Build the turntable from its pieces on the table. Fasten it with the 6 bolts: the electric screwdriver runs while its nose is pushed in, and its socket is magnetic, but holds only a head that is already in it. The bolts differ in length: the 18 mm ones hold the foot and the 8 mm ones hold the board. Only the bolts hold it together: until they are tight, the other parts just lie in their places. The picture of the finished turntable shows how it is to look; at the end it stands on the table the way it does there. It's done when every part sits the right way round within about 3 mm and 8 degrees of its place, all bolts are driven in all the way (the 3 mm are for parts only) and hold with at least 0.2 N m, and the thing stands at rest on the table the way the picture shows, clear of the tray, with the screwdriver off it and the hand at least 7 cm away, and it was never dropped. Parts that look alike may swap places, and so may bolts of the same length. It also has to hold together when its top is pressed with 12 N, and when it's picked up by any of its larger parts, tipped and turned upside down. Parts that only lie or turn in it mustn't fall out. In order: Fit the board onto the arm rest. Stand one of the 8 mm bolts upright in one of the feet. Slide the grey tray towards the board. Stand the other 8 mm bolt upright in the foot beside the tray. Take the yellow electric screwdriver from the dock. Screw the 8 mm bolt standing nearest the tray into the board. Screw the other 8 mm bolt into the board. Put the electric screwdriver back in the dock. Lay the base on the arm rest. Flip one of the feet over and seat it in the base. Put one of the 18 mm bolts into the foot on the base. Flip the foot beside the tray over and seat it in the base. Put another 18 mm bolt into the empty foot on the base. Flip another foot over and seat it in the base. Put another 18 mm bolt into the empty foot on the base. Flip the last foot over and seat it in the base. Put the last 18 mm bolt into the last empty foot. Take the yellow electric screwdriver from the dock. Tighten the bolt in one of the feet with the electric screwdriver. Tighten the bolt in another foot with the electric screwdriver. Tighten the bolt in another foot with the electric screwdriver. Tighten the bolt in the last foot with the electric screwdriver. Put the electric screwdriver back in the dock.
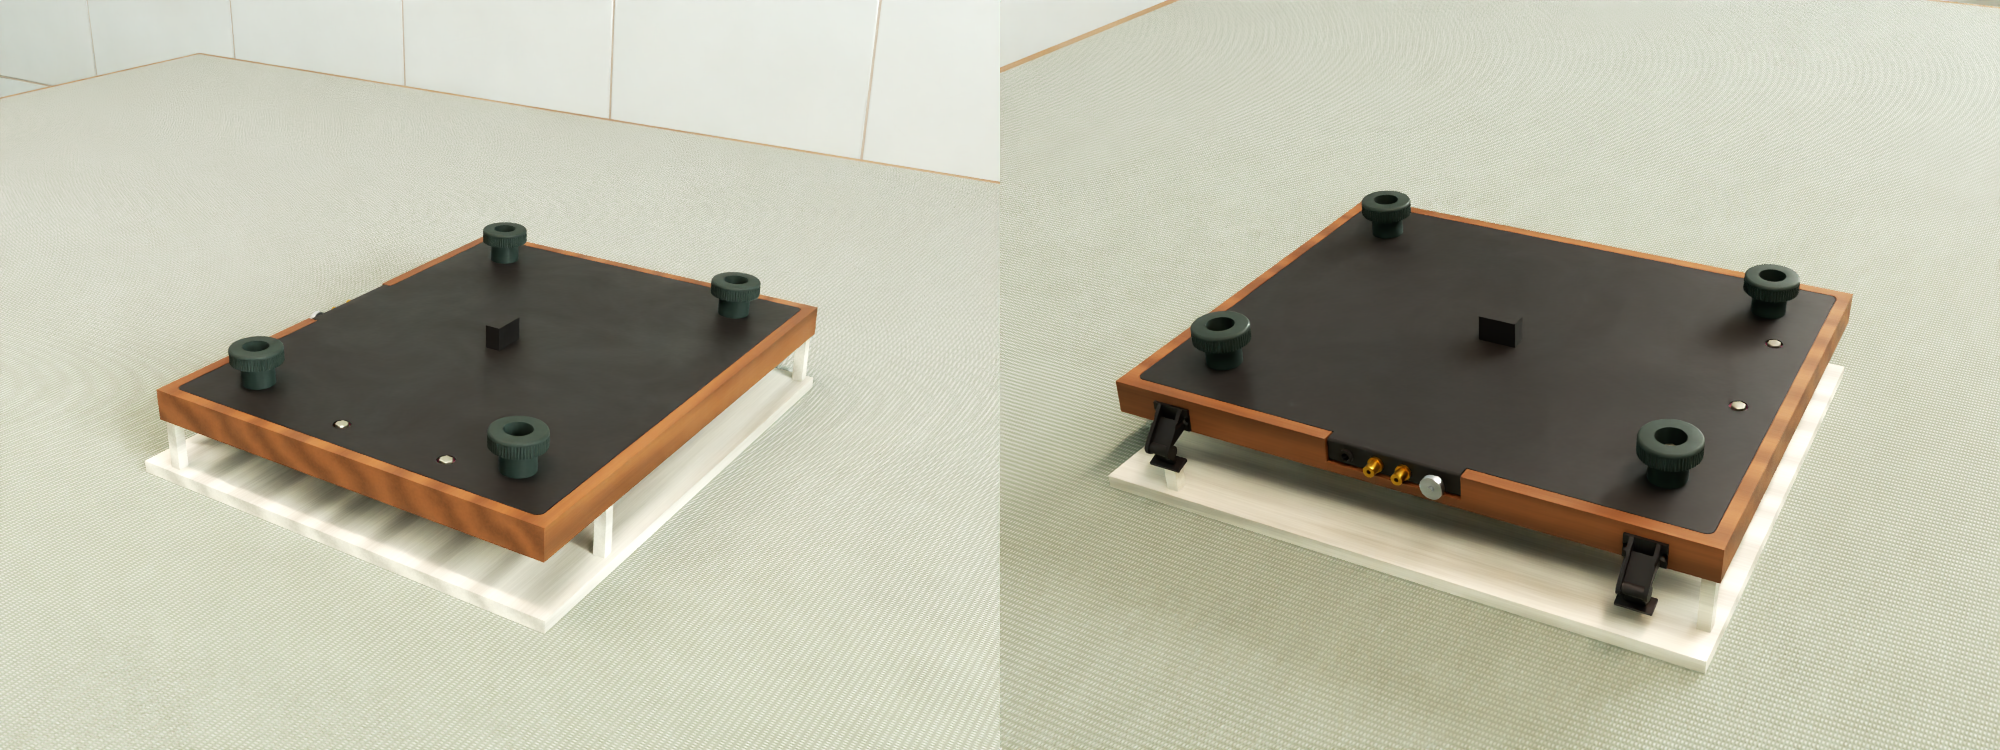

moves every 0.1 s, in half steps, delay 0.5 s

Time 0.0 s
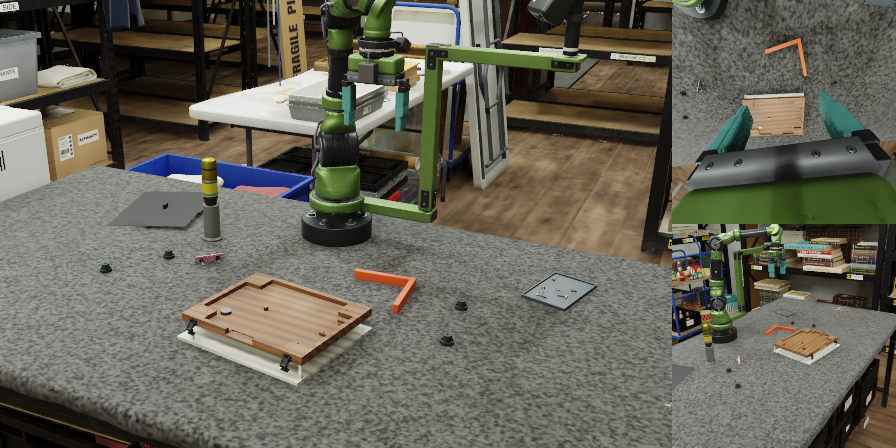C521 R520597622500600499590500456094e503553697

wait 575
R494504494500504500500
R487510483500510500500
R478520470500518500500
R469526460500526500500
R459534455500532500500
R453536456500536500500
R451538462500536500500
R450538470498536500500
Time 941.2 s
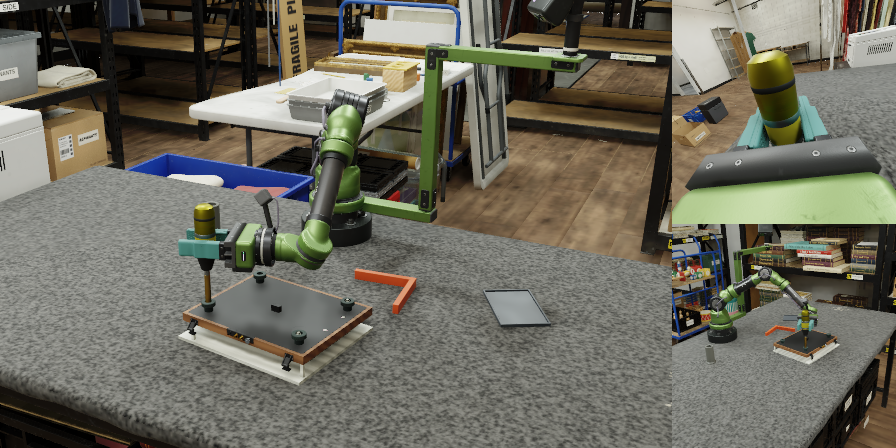C521 R434639581401499510510501599041e507593635

hold
hold
hold
R500508500
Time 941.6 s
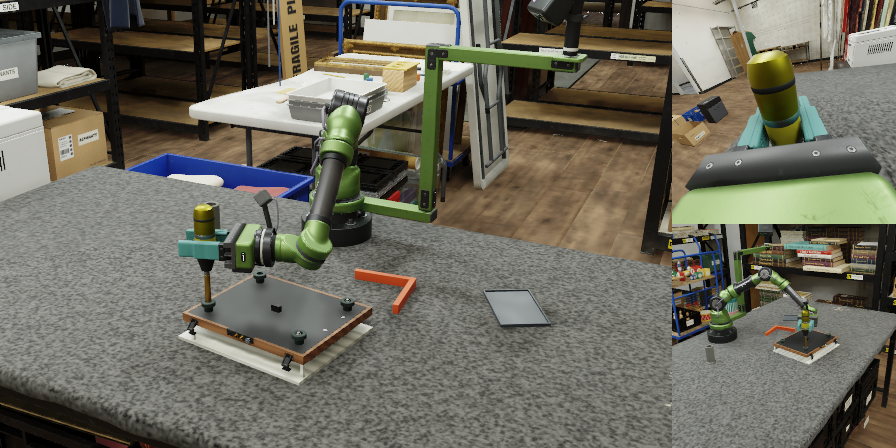C521 R434640581401500510510501599041e507593635

hold
R500508502
R502508502
hold
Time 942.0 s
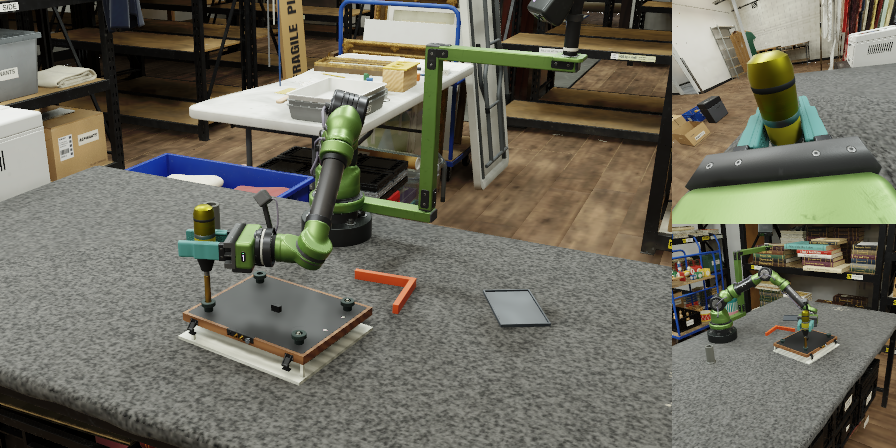C521 R434640581401500510510501599041e507593635

hold
hold
hold
R500508502
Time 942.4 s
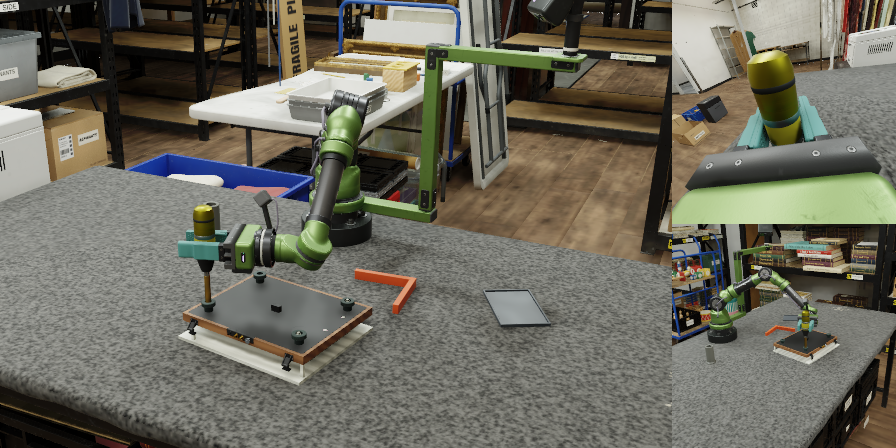C521 R434640581401500510510501599041e507593635

hold
R502508502
hold
hold
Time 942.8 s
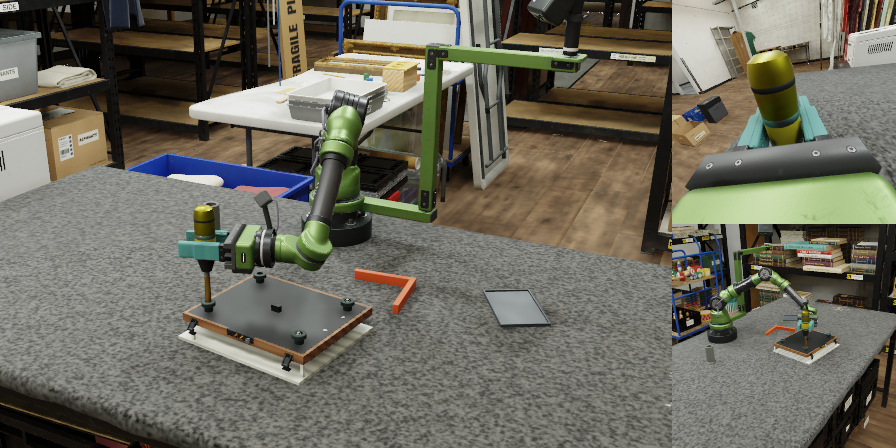C521 R434640581401500510510501599041e507593634

hold
hold
hold
hold
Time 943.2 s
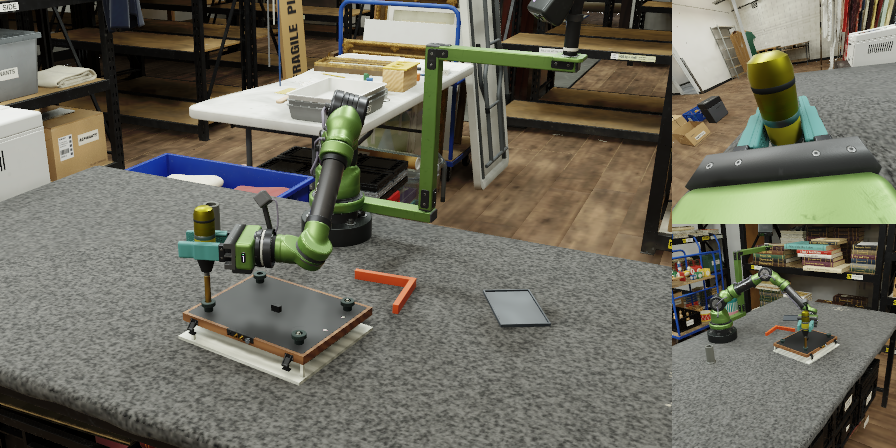C521 R434640581401500510510501599041e507593634

hold
hold
hold
hold
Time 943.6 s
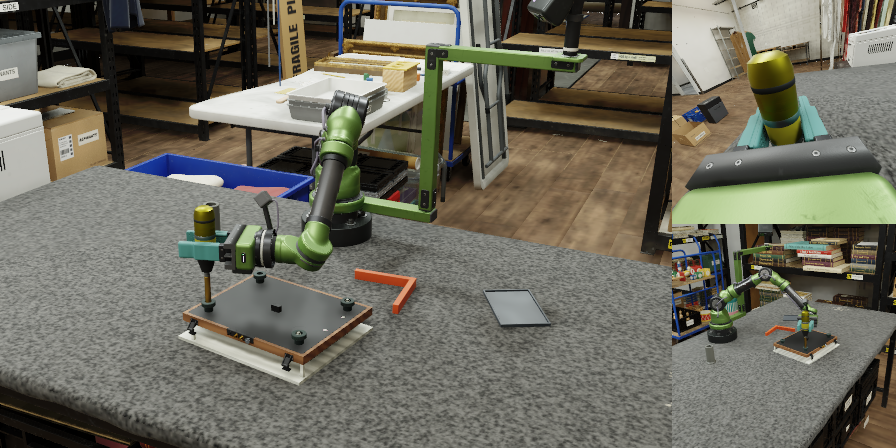C521 R434640581401500510510501599041e507593634

hold
hold
hold
hold
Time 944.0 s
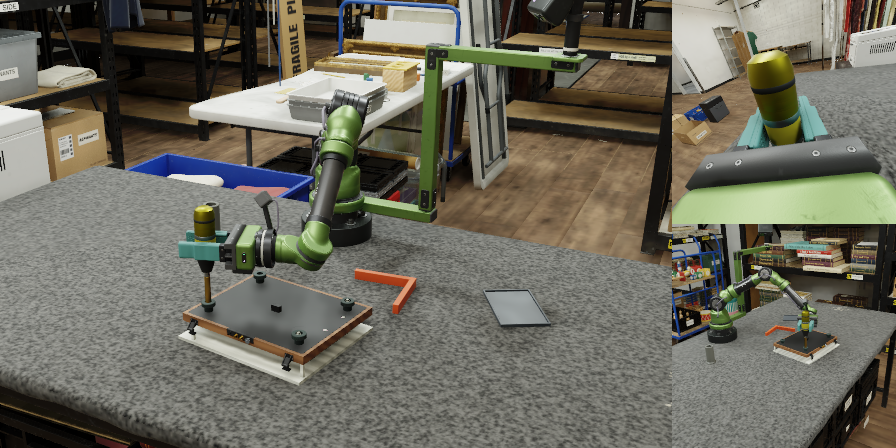C521 R434640580400499509509501600041e507593635

hold
R502506500
hold
hold
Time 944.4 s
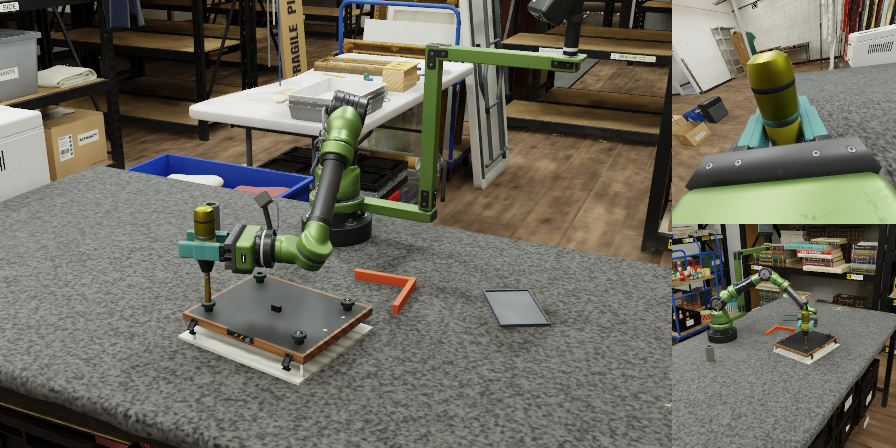C521 R434640581401500510510501599041e507593634

hold
hold
hold
hold
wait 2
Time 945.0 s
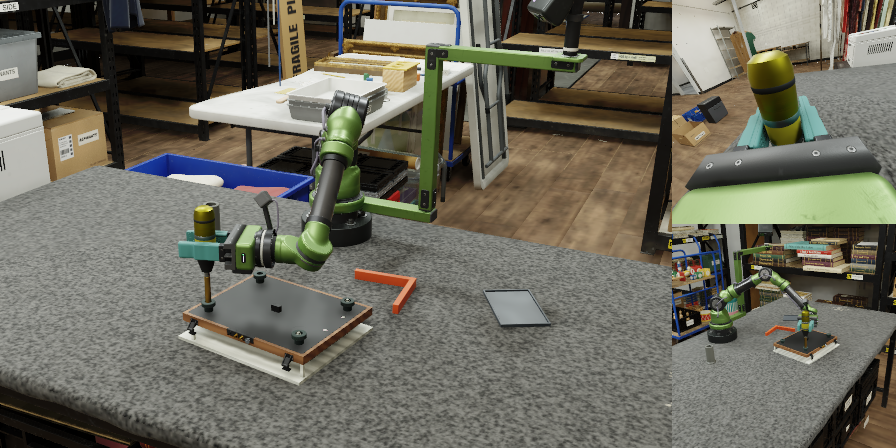C521 R434640581401500510510501599041e507593634

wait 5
R500500500
R500496498502498500500
R500498496500494500500
R500498498500492500500
R500496498500494500500
R500494500500496500500
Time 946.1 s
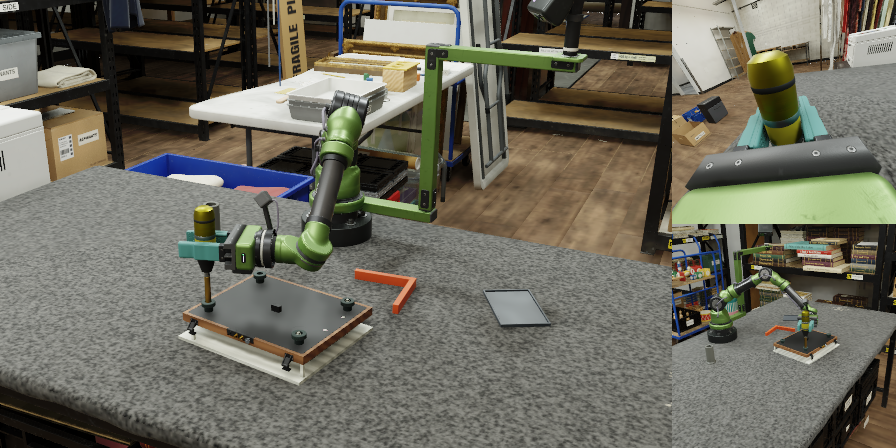C521 R434640581401499510510501599041e507593634

R500490500
hold
hold
R500498500
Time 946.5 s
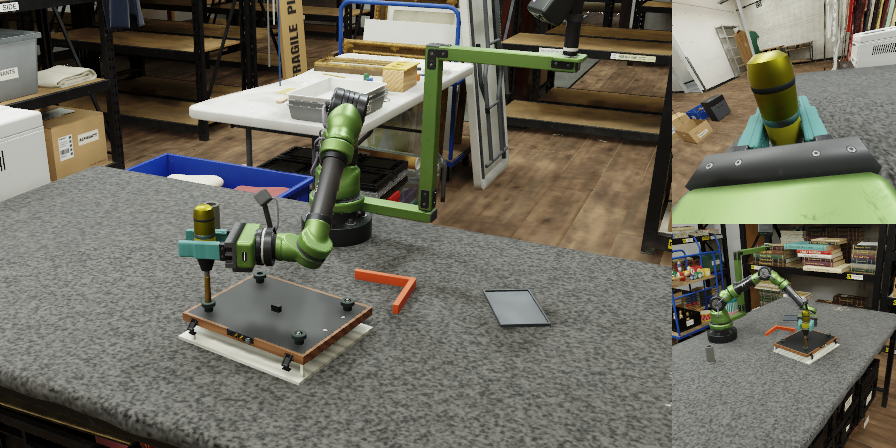C521 R434640580400500506506500600041e507591635

hold
hold
hold
hold
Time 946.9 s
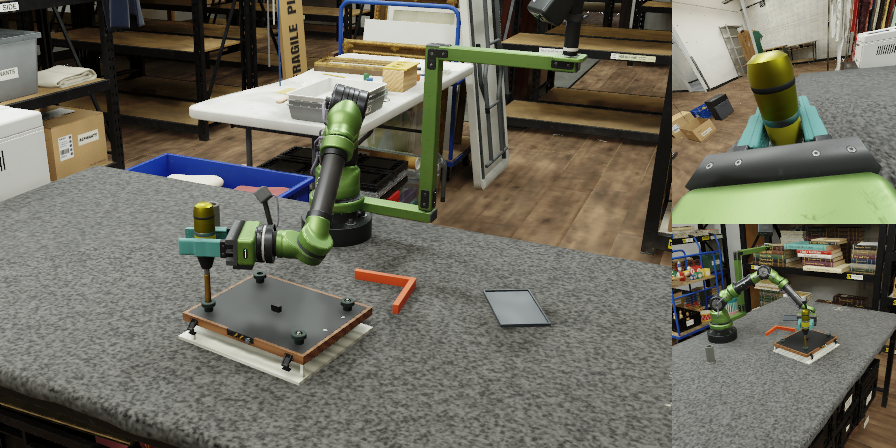C521 R434638580400500505505500600041e507590636

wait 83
R500498500
R502488498
R506474494500498500500
R515472487500496500500
R526482480500494500500
R532490476500494500500
R534494475500494500500e508502499
R542494469500492500500
